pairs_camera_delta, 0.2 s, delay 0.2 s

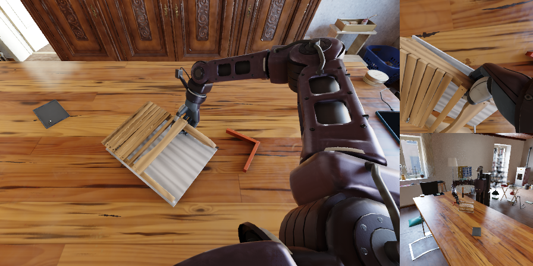R -86 -22 588, -69 72 -1, 31 31 90, 4, tips 13 33 102, 18 52 107, 4 47 105, -11 54 101, -23 70 92. Base. Head -24 53. Camera 554, 0 -60 -80

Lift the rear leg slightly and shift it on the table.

position x=-2 y=-2 z=-6 rotation rx=+0.7 ry=+0.0 rz=+0.0 grip=-4 thumb thumb_x=+1 thumb_y=+4 thumb_z=-1 index index_x=-1 index_y=-10 index_z=-3 middle middle_x=+0 middle_y=-1 middle_z=+0 ring ring_x=+0 ring_y=+0 ring_z=+0 little little_x=+0 little_y=-2 little_z=+0 | base forward=+0 left=+0 turn_left=+0.0
